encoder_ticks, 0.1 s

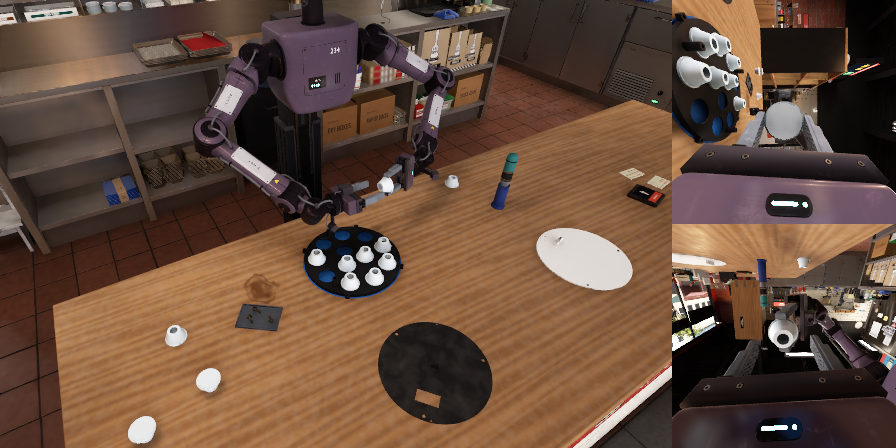R joints 56 50 -89 85 -1 56 49, 500 -43 183, -1 100 0, -99 -1 -11, 74. L joints 43 53 -83 99 12 30 -41, 498 17 184, 34 -94 4, -11 0 99, 54. Torso joints 732. Base. Camera 1357 -681 928, -66 39 -64, 51 86 0
2680,2615,1035,3014,2033,2680,2603,74,2532,2654,1104,3177,2189,2390,1581,54,732,0,0,2048

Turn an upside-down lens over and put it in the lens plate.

2680,2615,1035,3015,2032,2678,2603,72,2533,2655,1104,3177,2188,2390,1581,46,732,0,0,2048
